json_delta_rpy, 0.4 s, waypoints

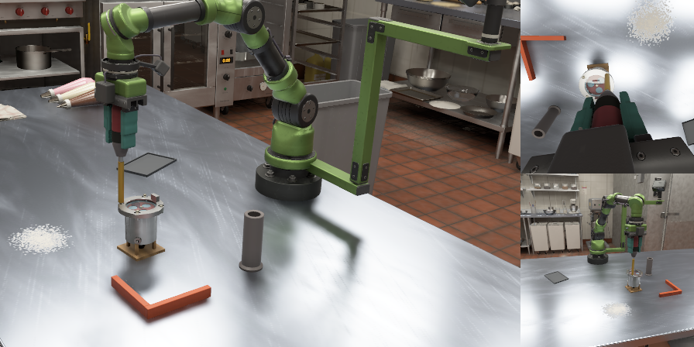R 508 94 237, 1 0 -100, 24 -97 0, 36. Camera 1037 1230 657, -57 -74 -36, -81 59 6

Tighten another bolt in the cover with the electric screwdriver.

{"arm": {"position": {"x": 0.0, "y": -0.2, "z": -8.2}, "rotation": {"roll": 0.2, "pitch": 0.1, "yaw": 0.0}, "grip": 0.27}}
